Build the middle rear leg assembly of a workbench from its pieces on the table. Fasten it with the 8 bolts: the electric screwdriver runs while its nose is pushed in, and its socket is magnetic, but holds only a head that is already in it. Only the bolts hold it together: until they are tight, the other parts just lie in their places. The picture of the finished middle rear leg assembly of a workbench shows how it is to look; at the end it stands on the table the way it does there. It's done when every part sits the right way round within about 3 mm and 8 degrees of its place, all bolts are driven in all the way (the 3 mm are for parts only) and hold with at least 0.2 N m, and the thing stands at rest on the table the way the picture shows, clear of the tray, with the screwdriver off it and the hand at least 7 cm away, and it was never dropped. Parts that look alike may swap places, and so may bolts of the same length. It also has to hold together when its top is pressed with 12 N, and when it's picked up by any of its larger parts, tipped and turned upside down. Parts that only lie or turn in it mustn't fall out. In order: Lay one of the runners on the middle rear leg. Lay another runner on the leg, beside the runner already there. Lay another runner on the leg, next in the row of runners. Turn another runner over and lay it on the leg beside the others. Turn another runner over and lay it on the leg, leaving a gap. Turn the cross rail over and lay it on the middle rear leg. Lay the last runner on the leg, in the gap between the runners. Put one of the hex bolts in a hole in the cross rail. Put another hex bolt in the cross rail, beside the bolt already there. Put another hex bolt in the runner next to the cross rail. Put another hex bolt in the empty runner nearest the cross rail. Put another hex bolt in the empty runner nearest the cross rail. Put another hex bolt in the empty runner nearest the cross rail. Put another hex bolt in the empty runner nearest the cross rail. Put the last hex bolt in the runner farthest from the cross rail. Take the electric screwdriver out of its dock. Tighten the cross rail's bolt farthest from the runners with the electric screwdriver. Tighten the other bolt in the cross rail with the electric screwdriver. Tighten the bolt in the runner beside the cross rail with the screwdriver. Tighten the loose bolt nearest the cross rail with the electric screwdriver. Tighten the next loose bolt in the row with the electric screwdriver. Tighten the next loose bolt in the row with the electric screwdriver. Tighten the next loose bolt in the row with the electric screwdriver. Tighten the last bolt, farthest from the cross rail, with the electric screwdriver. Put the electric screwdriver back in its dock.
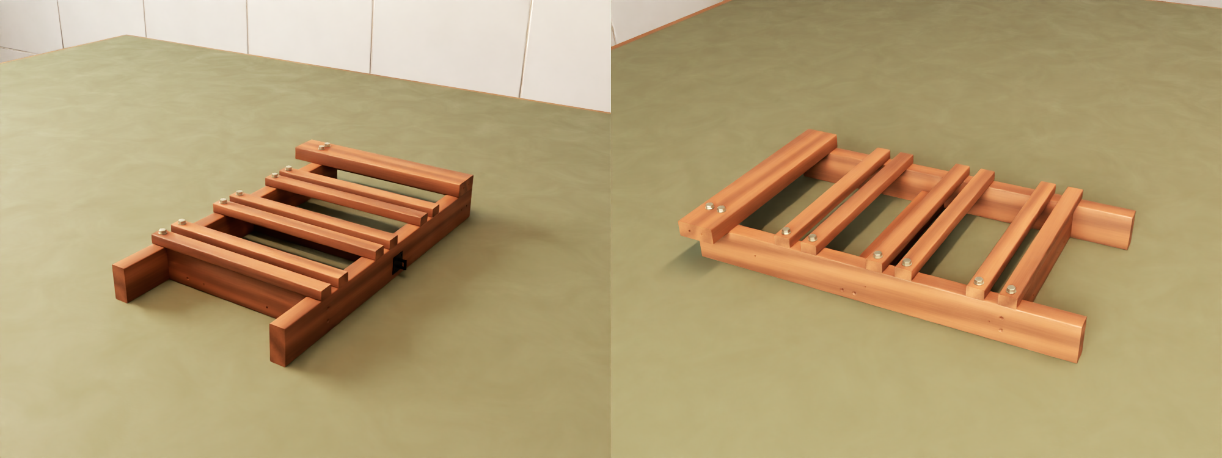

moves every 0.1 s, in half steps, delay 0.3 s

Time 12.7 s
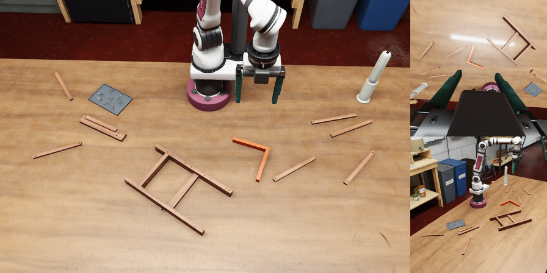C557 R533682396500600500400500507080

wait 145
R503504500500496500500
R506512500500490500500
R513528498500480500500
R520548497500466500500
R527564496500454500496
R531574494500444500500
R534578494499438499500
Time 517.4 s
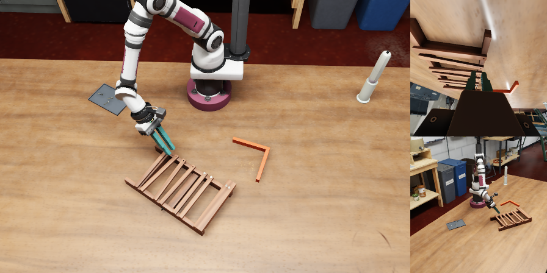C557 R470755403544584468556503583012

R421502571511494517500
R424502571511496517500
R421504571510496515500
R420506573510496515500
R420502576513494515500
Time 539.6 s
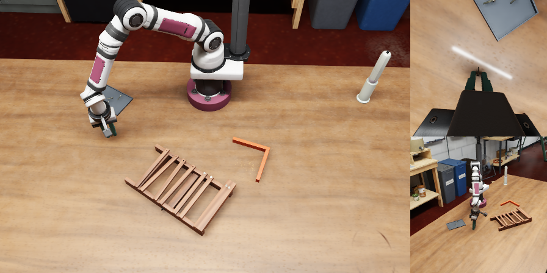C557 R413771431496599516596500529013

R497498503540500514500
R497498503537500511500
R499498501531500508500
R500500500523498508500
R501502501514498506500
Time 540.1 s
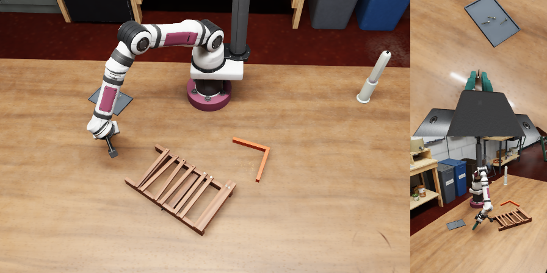C557 R412770432485585550596500529013

R501504501509500503500
R500502500506500500500
hold
hold
hold
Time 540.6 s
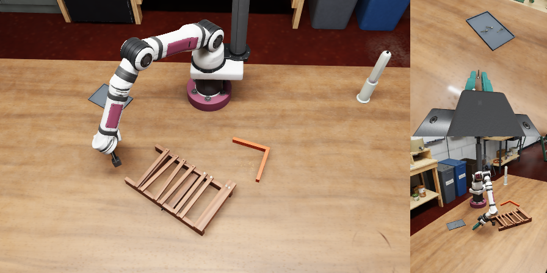C557 R412771433481575563596500529013

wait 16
R500500500500500500495
hold
R500500500500500500497
hold
hold
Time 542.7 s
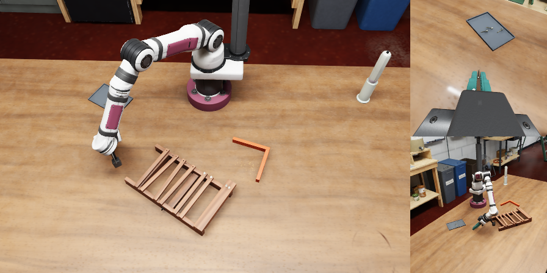C557 R412771432481575564596499530007

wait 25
R500494500
R500484500
R500468500
R500452500
R506442497499500499500
R513440496496500496500
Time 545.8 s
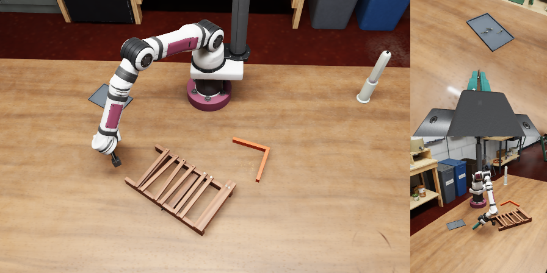C557 R412769432481575563596499530006

R528450486490496487500
R546464476483494477500
R568482466470490468500
R586496456462486459500
R594502450457484458500
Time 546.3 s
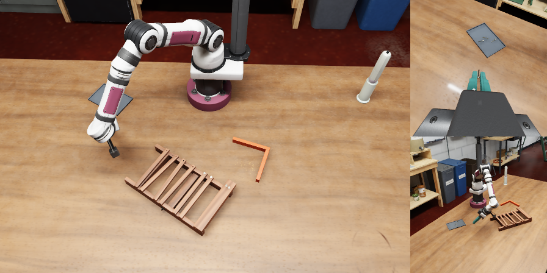C557 R415755431483578560595497531006

R597504447454484458500
R597504447452484458500
R597502447449482458500
R599500448446482461500
R599496448446484464500
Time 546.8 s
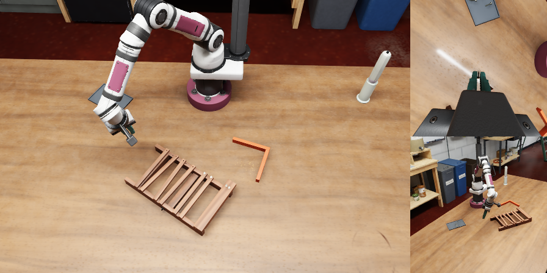C557 R438753419506595530586480548006

R593492448447484468500
R587492448447484471500
R580494453450486473500
R572498458456490476500
R555502467462492482500
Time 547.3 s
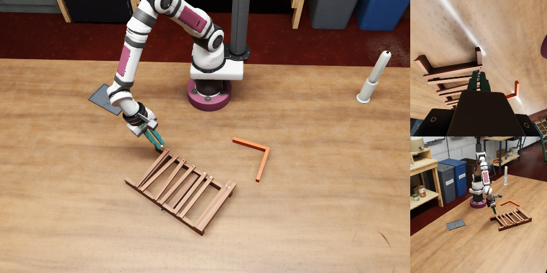C557 R464752406536593489569482570006

R539508477472494486500
R524516487483498492500
R511520494
R504516499
R501510499499500499500
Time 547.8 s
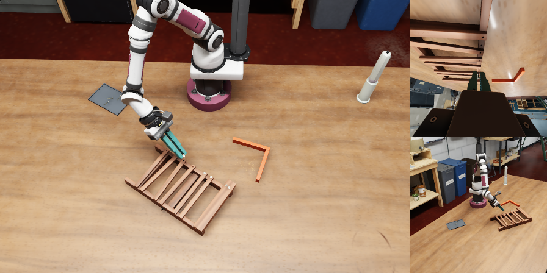C557 R481752396553576463559498581006

R500504500
hold
hold
hold
hold
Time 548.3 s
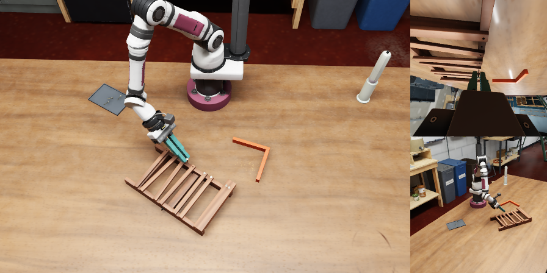C557 R482756395555573460559500581006

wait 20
R501500499
R503502497499500501500
R508502494
R513502490499500501500
R515502487497500503500
R514504489
R511502491
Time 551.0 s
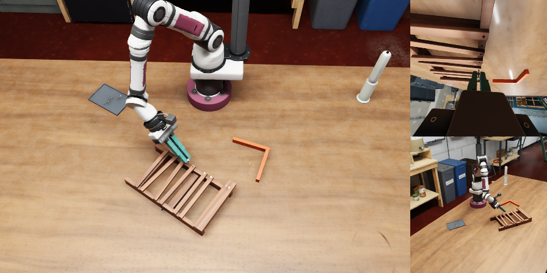C557 R484756395554573460559501581006

R508502494
hold
hold
hold
hold
